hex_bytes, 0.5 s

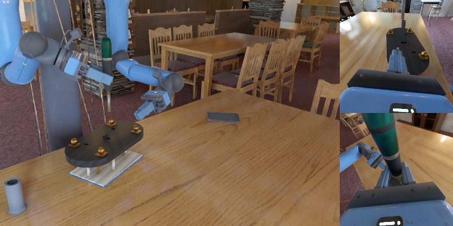R -179 265 904, 88 44 17, 19 0 -98, 30. L -92 420 991, -55 32 -77, -76 18 62, 2. Base. Camera 573, 1 38 92, 100 -3 0

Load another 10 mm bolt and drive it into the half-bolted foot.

804803802800800800FFFA02869BCB785A015F3FFF800800800
